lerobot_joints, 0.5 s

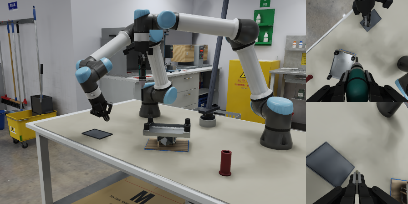R joints -2 22 97 90 92 -49, 537 -314 109, -48 -1 -88, -64 68 35, 2. L joints 45 24 59 83 90 6, 436 -145 356, -1 0 -100, -62 -78 1, 35. Camera 1437 778 503, -74 -63 -22, -65 76 0
{"right_j1.pos": -2.4, "right_j2.pos": 21.8, "right_j3.pos": 97.3, "right_j4.pos": 90.5, "right_j5.pos": 92.0, "right_j6.pos": -49.1, "right_grip.pos": 2, "left_j1.pos": 44.8, "left_j2.pos": 24.5, "left_j3.pos": 58.8, "left_j4.pos": 83.3, "left_j5.pos": 89.7, "left_j6.pos": 6.3, "left_grip.pos": 41}

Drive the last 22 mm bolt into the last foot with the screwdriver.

{"right_j1.pos": -2.5, "right_j2.pos": 24.6, "right_j3.pos": 92.2, "right_j4.pos": 77.5, "right_j5.pos": 86.1, "right_j6.pos": -31.2, "right_grip.pos": 0, "left_j1.pos": 44.8, "left_j2.pos": 24.5, "left_j3.pos": 58.7, "left_j4.pos": 83.2, "left_j5.pos": 89.7, "left_j6.pos": 6.3, "left_grip.pos": 30}
